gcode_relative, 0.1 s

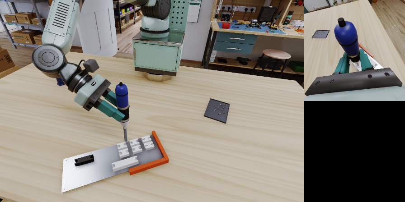R 575 3 933, 0 81 -58, 100 0 0, 32. Camera 897 160 1247, -77 -16 -61, -23 97 3

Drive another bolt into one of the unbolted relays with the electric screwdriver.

G91 G1 X-0.2 Y-0.5 Z-0.2 A0.0 B0.0 C0.0 S0.4
